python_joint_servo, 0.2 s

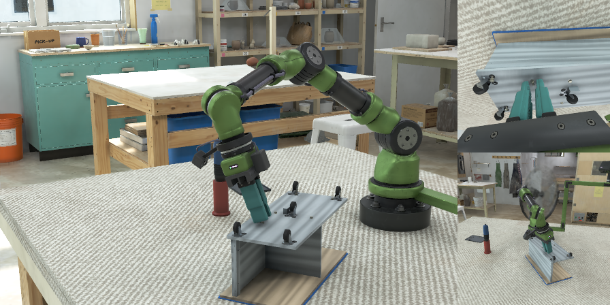R joints 13 51 46 65 -46 100 -139, 476 148 144, -24 25 -94, -73 -68 0, 12. Camera 1087 1149 540, -46 -85 -23, -88 48 -2
arm.servo_j([0.235, 0.887, 0.802, 1.141, -0.803, 1.737, -2.421])
arm.gripper.move(0.012)

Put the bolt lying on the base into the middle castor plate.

arm.servo_j([0.237, 0.891, 0.802, 1.148, -0.800, 1.723, -2.416])
